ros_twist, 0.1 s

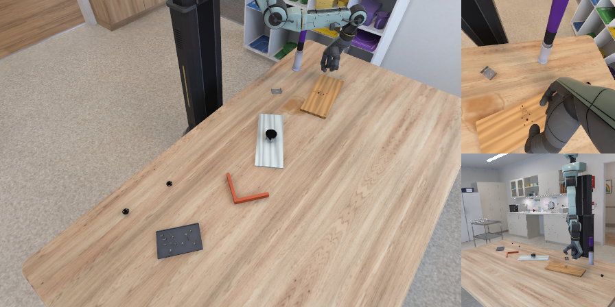R 500 229 115, 30 -55 -78, -62 51 -60, 30, tips 22 22 130, 22 90 131, 8 53 90, -13 49 80. Base. Camera 870 -972 945, -39 49 -78, 78 63 0

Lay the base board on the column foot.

twist: {linear: {x: -0.011, y: 0.003, z: -0.061}, angular: {x: 0.04, y: 0.33, z: 0.62}}
gripper: {position: 0.030}
thumb: {thumb_x: 0.000, thumb_y: 0.000, thumb_z: 0.000}
index: {index_x: 0.000, index_y: 0.000, index_z: 0.000}
middle: {middle_x: 0.000, middle_y: 0.000, middle_z: 0.000}
ring: {ring_x: 0.000, ring_y: 0.000, ring_z: 0.000}
cmd_vel: {linear: {x: 0.000, y: 0.000}, angular: {z: 0.00}}
